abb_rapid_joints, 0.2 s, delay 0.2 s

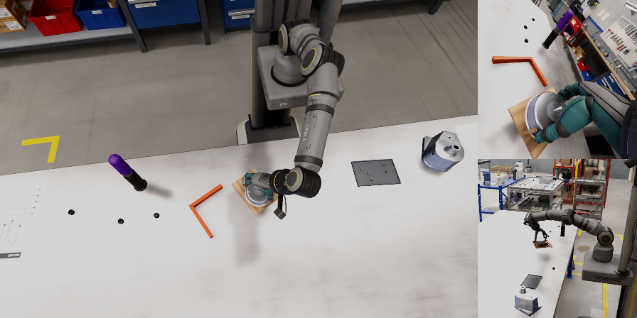R joints -4 61 -32 54 -5 86 116, 526 -189 110, 0 -1 -100, -68 -74 0, 71, tips 13 -2 105, 18 82 106, 3 82 105. Torso joints 505. Base. Camera 802 -254 870, -46 2 -89, 12 99 -4
MoveAbsJ [-3.9,61.1,-32.1,54.1,-5.1,86.3,116.5], vmax, fine, tool0;
g_MoveTo 71.1;
Set_thumb [13.2,-2.1,104.9];
Set_index [18.1,81.6,105.5];
Set_middle [3.2,81.6,105.1];
Set_torso [505.0];
Set_base [0.0,0.0,0.0];

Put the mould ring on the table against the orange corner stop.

MoveAbsJ [-3.9,61.1,-32.2,54.0,-5.1,86.4,116.5], vmax, fine, tool0;
g_MoveTo 56.4;
Set_thumb [15.7,44.5,97.9];
Set_index [16.8,50.0,103.7];
Set_middle [3.3,66.3,104.1];
Set_base [31.4,-75.4,0.0];
